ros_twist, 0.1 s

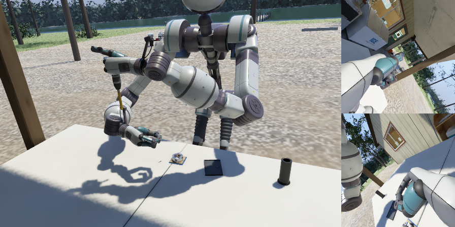R 649 -39 159, -51 82 -26, 85 53 -1, 0, tips 25 50 133, 28 66 135, 9 55 87. L 666 -240 511, -58 -82 1, -81 57 8, 0, tips 84 -118 98, 32 -44 78, 7 -44 75. Base. Camera 1448 436 675, -81 -43 -39, -43 90 -8

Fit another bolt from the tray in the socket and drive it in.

right_twist: {linear: {x: 0.021, y: -0.104, z: 0.033}, angular: {x: 0.48, y: 0.39, z: 0.31}}
right_gripper: {position: 0.000}
right_thumb: {thumb_x: 0.000, thumb_y: 0.000, thumb_z: 0.000}
right_index: {index_x: 0.000, index_y: 0.000, index_z: 0.000}
right_middle: {middle_x: 0.000, middle_y: 0.000, middle_z: 0.000}
left_twist: {linear: {x: 0.000, y: 0.000, z: 0.000}, angular: {x: 0.00, y: 0.00, z: 0.00}}
left_gripper: {position: 0.000}
left_thumb: {thumb_x: 0.000, thumb_y: 0.000, thumb_z: 0.000}
left_index: {index_x: 0.000, index_y: 0.000, index_z: 0.000}
left_middle: {middle_x: 0.000, middle_y: 0.000, middle_z: 0.000}
cmd_vel: {linear: {x: 0.000, y: 0.000}, angular: {z: 0.00}}
